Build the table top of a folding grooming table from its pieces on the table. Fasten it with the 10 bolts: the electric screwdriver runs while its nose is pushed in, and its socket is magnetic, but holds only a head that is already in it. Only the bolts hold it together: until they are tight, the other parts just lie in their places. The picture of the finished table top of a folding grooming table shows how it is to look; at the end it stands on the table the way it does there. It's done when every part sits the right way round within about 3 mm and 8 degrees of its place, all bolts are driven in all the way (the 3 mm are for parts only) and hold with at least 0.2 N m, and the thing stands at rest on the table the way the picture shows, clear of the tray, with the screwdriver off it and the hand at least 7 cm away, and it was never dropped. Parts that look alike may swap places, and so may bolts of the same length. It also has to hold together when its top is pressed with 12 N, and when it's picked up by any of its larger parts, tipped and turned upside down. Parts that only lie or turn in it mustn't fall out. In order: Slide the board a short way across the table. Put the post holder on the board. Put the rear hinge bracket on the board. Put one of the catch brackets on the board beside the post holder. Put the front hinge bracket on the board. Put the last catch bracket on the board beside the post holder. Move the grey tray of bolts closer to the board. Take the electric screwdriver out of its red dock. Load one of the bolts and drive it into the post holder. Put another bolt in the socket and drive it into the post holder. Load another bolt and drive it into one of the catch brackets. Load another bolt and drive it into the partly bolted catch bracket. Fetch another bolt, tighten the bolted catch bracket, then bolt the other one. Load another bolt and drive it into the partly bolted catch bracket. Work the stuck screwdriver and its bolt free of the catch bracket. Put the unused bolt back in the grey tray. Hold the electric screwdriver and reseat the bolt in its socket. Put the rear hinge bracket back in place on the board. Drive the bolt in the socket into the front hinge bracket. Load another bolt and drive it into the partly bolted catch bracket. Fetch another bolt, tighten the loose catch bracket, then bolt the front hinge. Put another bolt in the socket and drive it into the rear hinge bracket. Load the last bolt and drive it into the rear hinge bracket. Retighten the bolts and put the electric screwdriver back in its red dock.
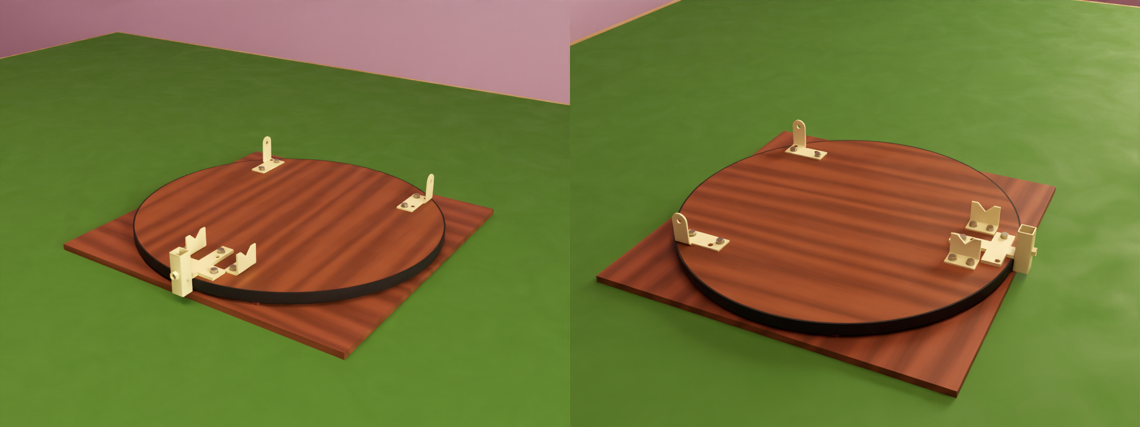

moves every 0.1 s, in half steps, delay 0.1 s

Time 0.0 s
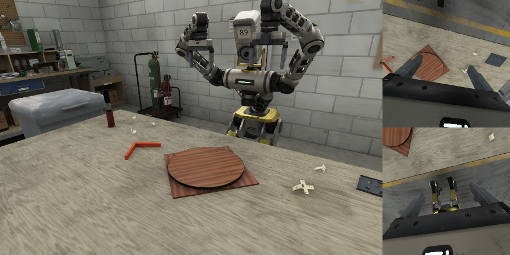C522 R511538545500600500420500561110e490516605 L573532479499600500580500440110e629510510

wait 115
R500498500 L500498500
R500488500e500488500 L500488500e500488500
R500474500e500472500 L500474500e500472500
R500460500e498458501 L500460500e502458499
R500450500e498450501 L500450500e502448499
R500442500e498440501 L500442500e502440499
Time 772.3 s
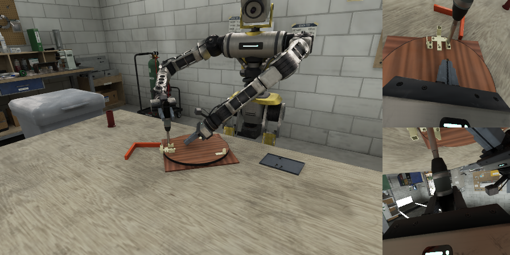C522 R473580476526528408596502528030e464544595 L489612482422562504506501600002e586530472

hold
hold
hold
hold
R497506502504500499490
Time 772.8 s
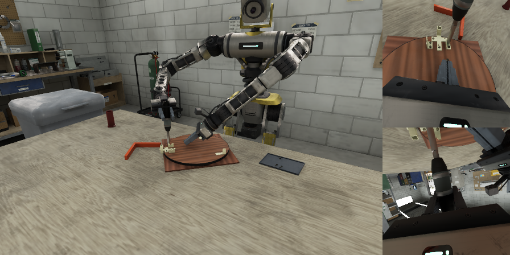C522 R473580476526528408596502528029e464544595 L489612482422562504506501600002e586530472

R497506502504500499490
R497508502504500499490
R497508502504500499490
R497506502504502499505
hold
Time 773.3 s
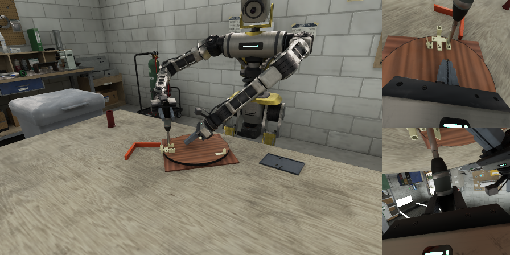C522 R473580476527527408596502528030e465545595 L489612482422562504506501600002e586530472

R498506501504500499514
R498508501504500499507
hold
hold
R499498498500500500511
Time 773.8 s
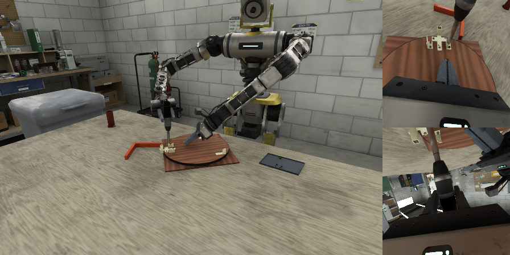C522 R473581476526529408596501528037e464544595 L489612482422562504506501600002e586530472

hold
R500500500500498500509
hold
R500500500500500500504
hold
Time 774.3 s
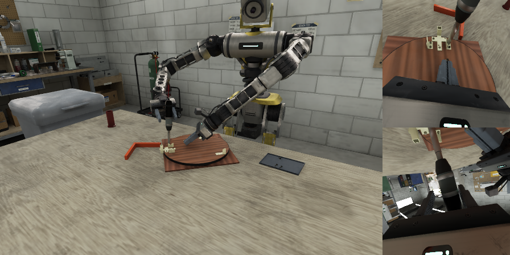C522 R473581476527529408596501528058e464544595 L489612482422562504506501600002e586530472

R501498502
R498498507
R495496514
R494494522
R492492530
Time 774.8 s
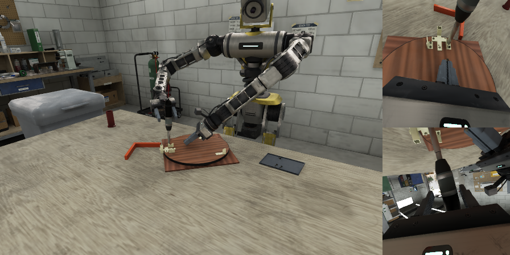C522 R473580478527529408596501528062e464543597 L489612482422562504506501600002e586530472

R492490533
R490488534
R489490533
R492494530
R495494524
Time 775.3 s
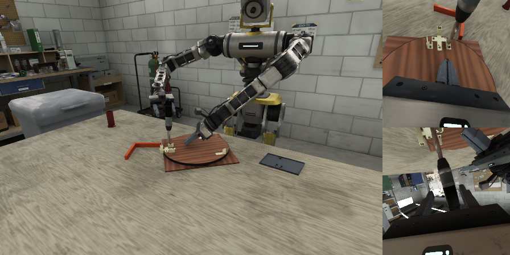C522 R470578486526530408596501528062e464539605 L489612482422562504506501600002e586530472

R497496517
R497498510
R498500504
hold
hold
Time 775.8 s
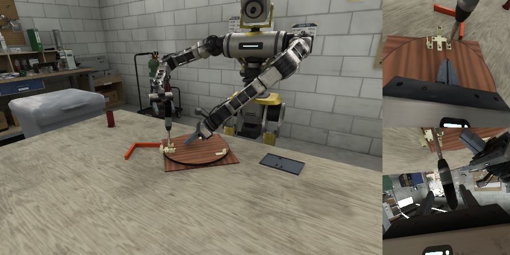C522 R469577490527529408596501528062e465537608 L489612482422562504506501600002e586530472

hold
hold
hold
hold
hold
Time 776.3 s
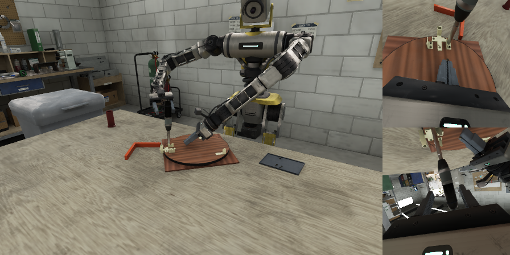C522 R469577490527529408596501528062e465537608 L489612482422562504506501600002e586530472

hold
hold
hold
hold
hold
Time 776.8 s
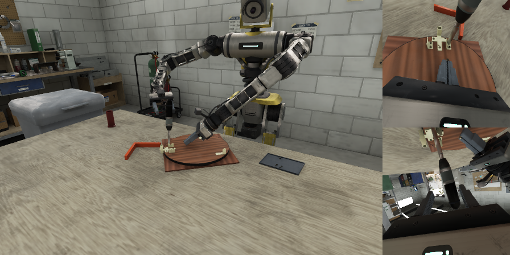C522 R469577490527529408596501528062e465537608 L489612482422562504506501600002e586530472

hold
hold
hold
hold
hold
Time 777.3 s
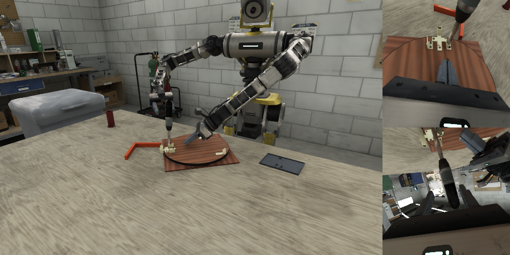C522 R469577490527529408596501528062e465537608 L489612482422562504506501600002e586530472

hold
hold
hold
hold
hold
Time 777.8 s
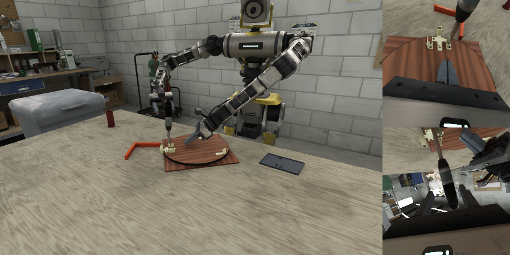C522 R469577490527529408596501528062e465537608 L489612482422562504506501600002e586530472

hold
hold
hold
hold
hold
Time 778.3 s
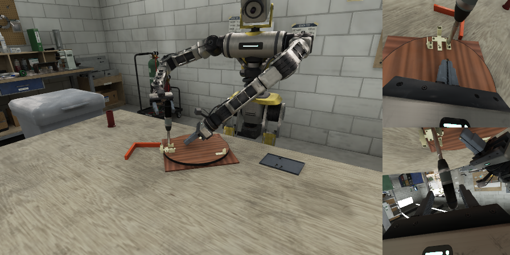C522 R469577490527529408596501528062e465537608 L489612482422562504506501600002e586530472

hold
hold
hold
hold
hold
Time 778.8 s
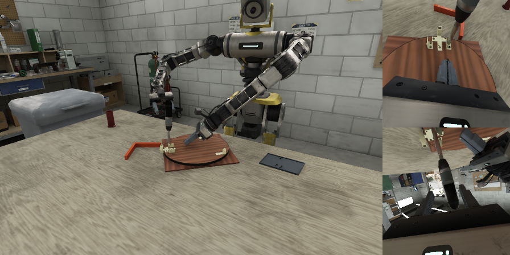C522 R469577490527529408596501528062e465537608 L489612482422562504506501600002e586530472

hold
hold
hold
hold
hold
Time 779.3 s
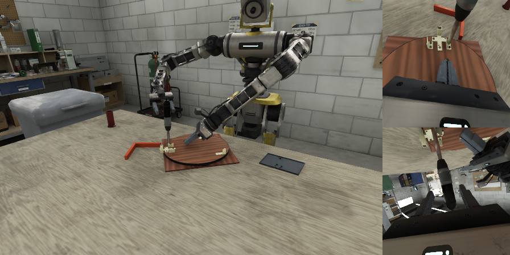C522 R469577490527529408596501528062e465537608 L489612482422562504506501600002e586530472

hold
hold
hold
hold
hold
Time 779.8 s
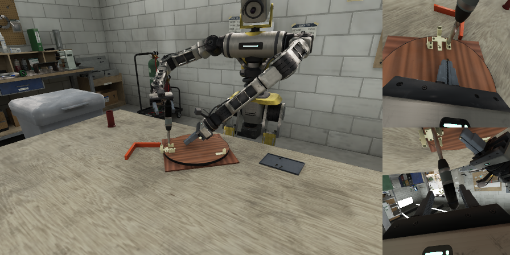C522 R469577490527529408596501528062e465537608 L489612482422562504506501600002e586530472

R500500500500502500500
R501506504500504500500
R501514509500508500503
R504522512500516500500
R505528516500522500493
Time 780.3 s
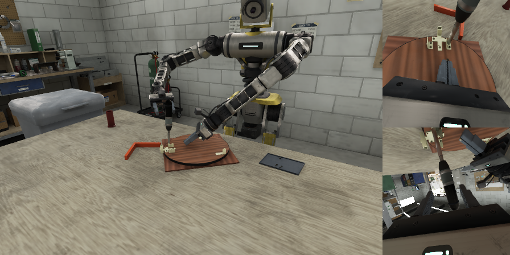C522 R469578491524530407597501525065e465538609 L489612482422562504506501600002e586530472

R508536521500524500500
R509538523500526500496
R509538519500528500500
R505536511502528499500
R504534499500526497500
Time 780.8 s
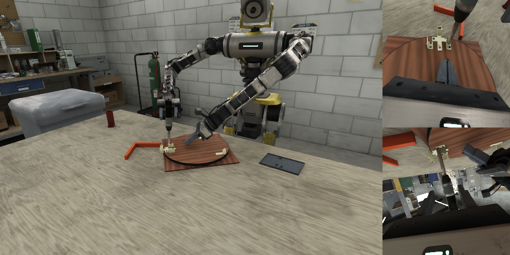C522 R471587496502530405600501503056e472547616 L489612482422562504506501600002e586530472

R503530488499524498497
R503528480499524498500
R502528479500524500500
R502528479500524500500e548562477
R503528480499524498500
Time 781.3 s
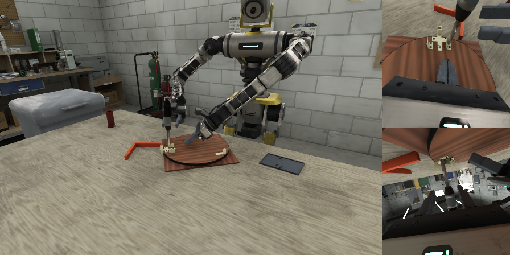C522 R472596493480530407598500480053e482561614 L489612482422562504506501600002e586530472

R504526482499522498500
R502522486500520500503
R502516489500514500500
R501510494500508500495
R500504497
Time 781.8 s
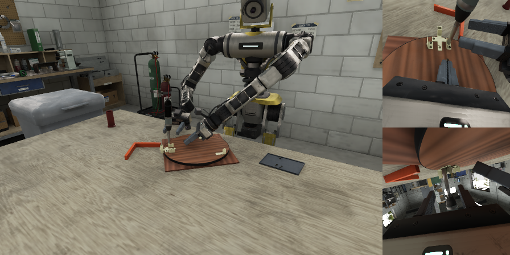C522 R473602489464529412592499462056e494574609 L489612482422562504506501600002e586530472

hold
hold
R500500500
hold
hold
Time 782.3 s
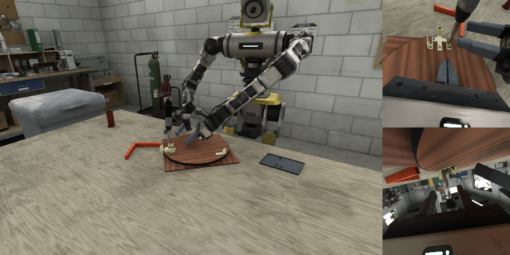C522 R473602489462529412592499461051e496575608 L489612482422562504506501600002e586530472

hold
hold
hold
hold
hold
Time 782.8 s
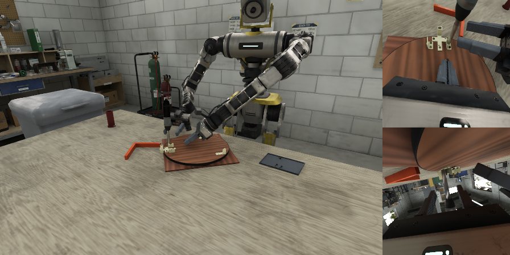C522 R473602489463529412592499461051e495575608 L489612482422562504506501600002e586530472

hold
hold
hold
hold
hold
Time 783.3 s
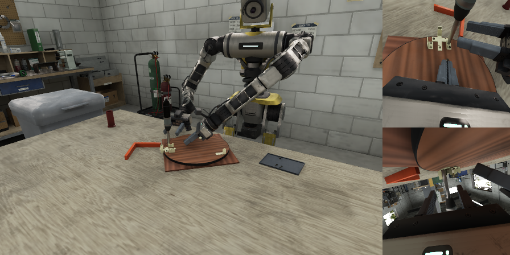C522 R473602489463529412592499461051e495575608 L489612482422562504506501600002e586530472

hold
hold
hold
hold
hold
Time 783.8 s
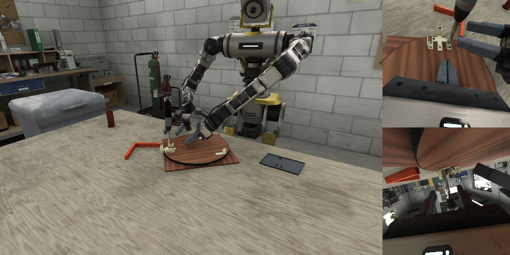C522 R473602489463529412592499461051e495575608 L489612482422562504506501600002e586530472

hold
hold
hold
hold
hold
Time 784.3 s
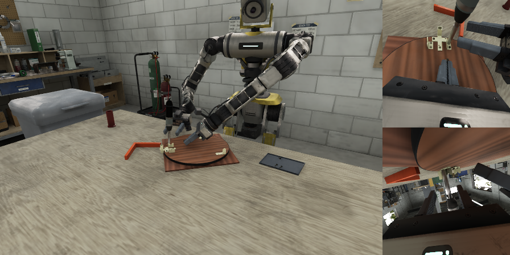C522 R473602489463529412592499461051e495575608 L489612482422562504506501600002e586530472

hold
hold
hold
hold
hold
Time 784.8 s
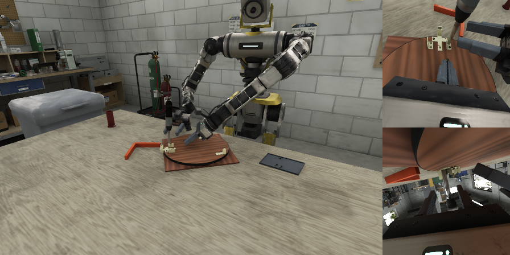C522 R473602489463529412592499461051e495575608 L489612482422562504506501600002e586530472

hold
hold
hold
hold
hold
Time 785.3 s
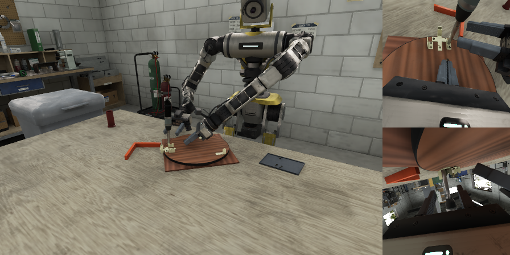C522 R473602489463529412592499461051e495575608 L489612482422562504506501600002e586530472

hold
hold
hold
hold
hold
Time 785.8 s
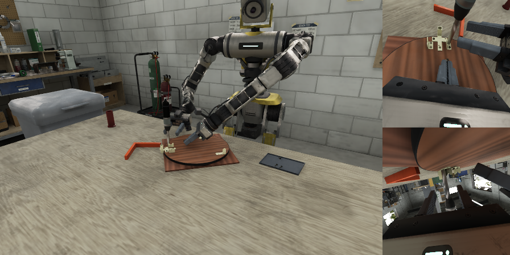C522 R473602489463529412592499461051e495575608 L489612482422562504506501600002e586530472

hold
hold
hold
hold
hold
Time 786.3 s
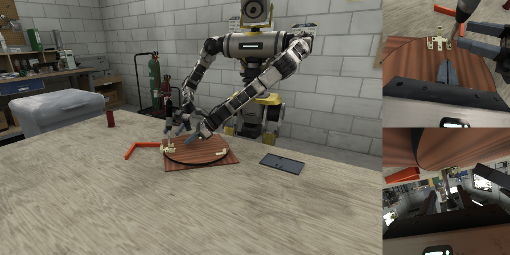C522 R473602489463529412592499461051e495575608 L489612482422562504506501600002e586530472

hold
hold
hold
hold
hold
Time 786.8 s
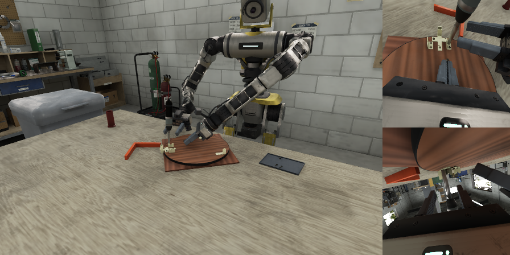C522 R473602489463529412592499461051e495575608 L489612482422562504506501600002e586530472

hold
hold
hold
hold
hold
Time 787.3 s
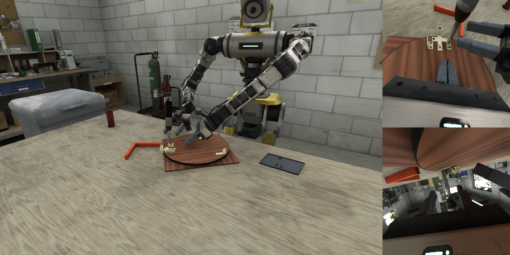C522 R473602489463529412592499461051e495575608 L489612482422562504506501600002e586530472

hold
hold
hold
R499500498502500499493
R496502495503502498500
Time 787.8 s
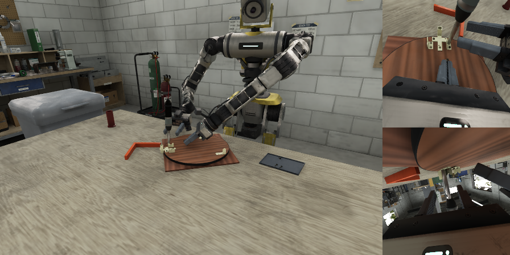C522 R473602489463529412592499461051e495575608 L489612482422562504506501600002e586530472

R495502489506500495490
R493504483508500494500
R490506480509500496496
R490508480508500497500
R491508484
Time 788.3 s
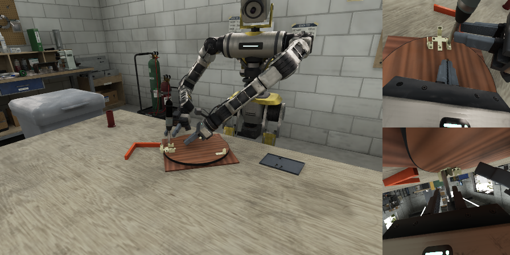C522 R471603485463536414592498460030e490573604 L489612482422562504506501600002e586530472

R495508486
hold
hold
R500500500
R499500498500500500503
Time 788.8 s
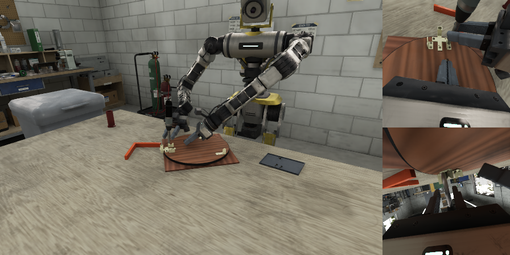C522 R470605482464537415592498460030e489573600 L489612482422562504506501600002e586530472

hold
R499500498500500500487
hold
hold
hold
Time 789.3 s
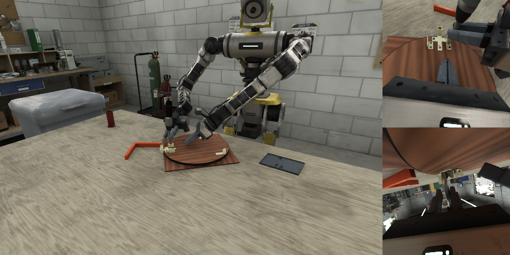C522 R470605482464537415592498460020e488573600 L489612482422562504506501600002e586530472

R500500500500500500491
hold
hold
R498502501500500500497
hold
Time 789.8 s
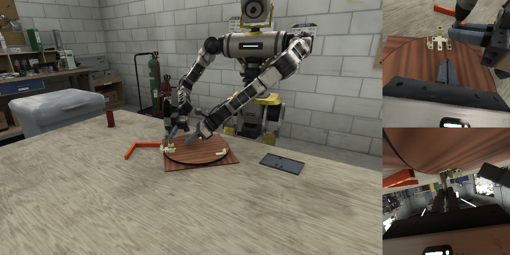C522 R470605482464537414592498460011e489573600 L489612482422562504506501600002e586530472

R497502502500502500495
hold
hold
R498502501502500499500
hold
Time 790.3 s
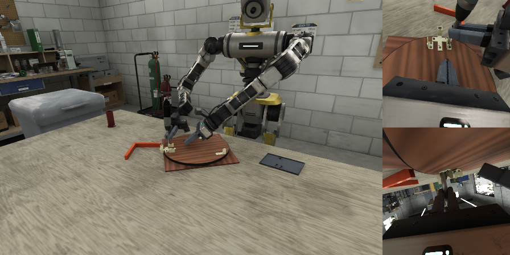C522 R470605482464537414592498460010e489573600 L489612482422562504506501600002e586530472

hold
hold
hold
hold
hold
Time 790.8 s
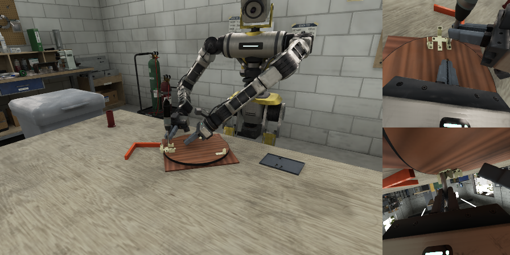C522 R470605482464537414592498460010e489573600 L489612482422562504506501600002e586530472

hold
hold
hold
hold
hold
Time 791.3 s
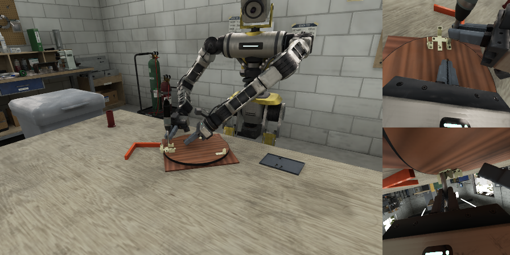C522 R470605482464537414592498460010e489573600 L489612482422562504506501600002e586530472

hold
hold
hold
R498500501500498500500
R498500501500494500500
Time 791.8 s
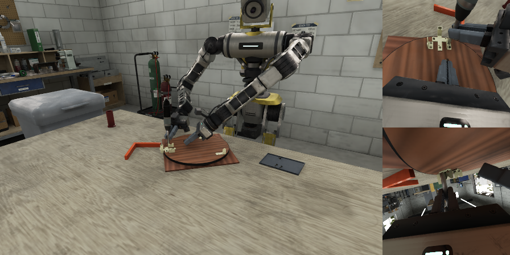C522 R470605482464537414592498460010e489573600 L489612482422562504506501600002e586530472

R498500501502490499500
R501500502502486499500
R501500502500484500500
R501500502500484500500
R501500502500484500500
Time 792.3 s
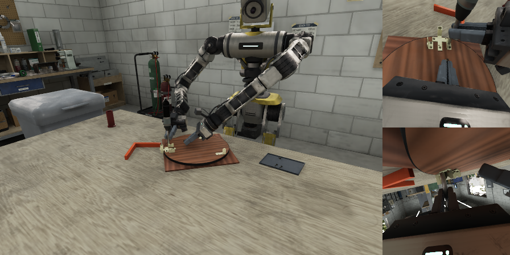C522 R470605482473537411595498470010e484569601 L489612482422562504506501600002e586530472

R502500503500484500500
R504500502503482500500
R504502502503482500500
R504502502502482499500
R504502502502484499500
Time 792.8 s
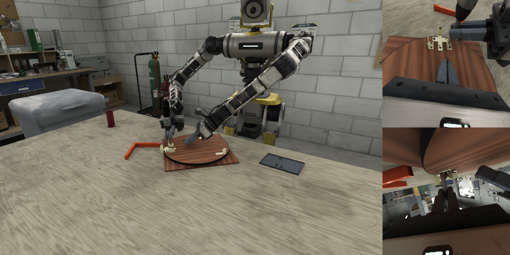C522 R471605482487537408599498485010e477562601 L489612482422562504506501600002e586530472

R505502504502484499500
R505502504500482500500
R507502502502482499500
R507502502502484499500
R507502502502486499500
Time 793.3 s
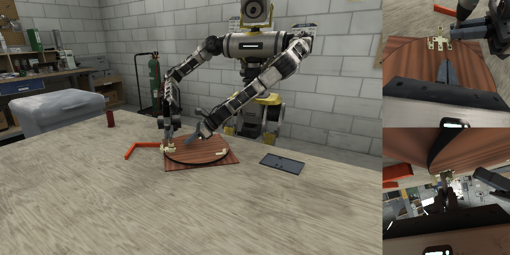C522 R471605482502537407600498501011e471556599 L489612482422562504506501600002e586530472

R505502504502486499500
R505500504502490499500
R504500505502494499500
R504500505
hold
